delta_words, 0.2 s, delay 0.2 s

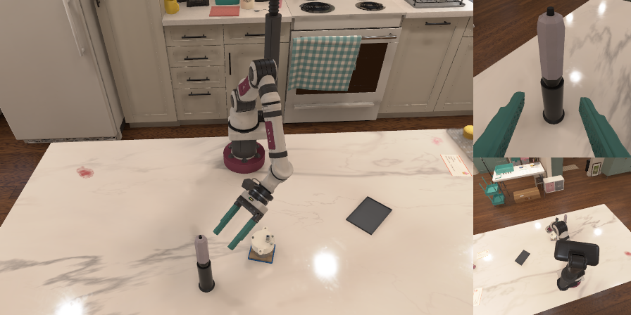R -48 806 618, -65 52 -56, -59 11 80, 61. Camera 964, -1 64 77, 100 2 0

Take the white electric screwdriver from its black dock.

R left 5 down 1 near 1 tipaway 4 ccw 5 tipleft 5
